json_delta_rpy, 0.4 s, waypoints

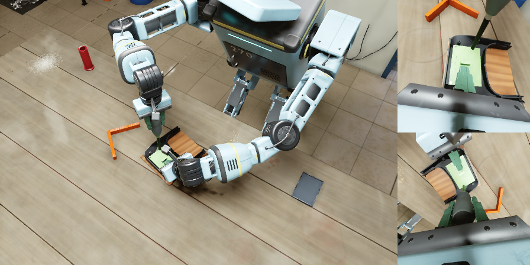R 542 -138 180, 1 0 -100, 88 -48 1, 37. L 581 -70 36, -23 -68 -69, -95 32 -1, 0. Base. Camera 1036 376 1062, -49 -34 -80, -56 83 -1

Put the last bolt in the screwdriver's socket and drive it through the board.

{"right": {"position": {"x": 0.3, "y": 0.0, "z": -5.2}, "rotation": {"roll": 0.6, "pitch": -0.2, "yaw": 0.0}, "grip": 0.00}, "left": {"position": {"x": -0.3, "y": 0.6, "z": -4.8}, "rotation": {"roll": 0.1, "pitch": 0.5, "yaw": -0.5}, "grip": 0.01}, "base": {"forward": 0.0, "left": 0.2, "turn_left": 0.0}}
